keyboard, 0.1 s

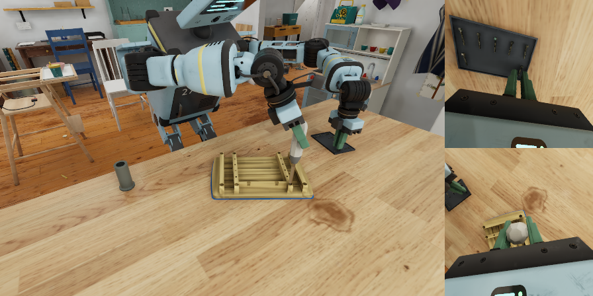R 202 311 513, 50 86 -5, -9 0 -100, 30. L 431 475 742, 0 100 0, 31 0 -95, 10. Base. Camera 506, -1 55 84, 100 1 0

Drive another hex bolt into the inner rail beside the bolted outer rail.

R> f1 x30
